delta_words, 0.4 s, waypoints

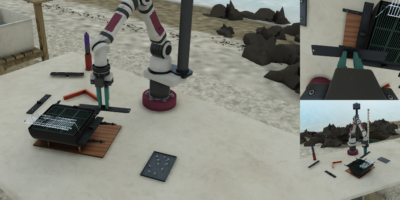R -175 676 1170, 1 100 0, -98 1 17, 17. Camera 839, 1 49 87, 100 -1 0

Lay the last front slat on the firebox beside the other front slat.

R left 114 up 11 away 114 cw 4 close 17
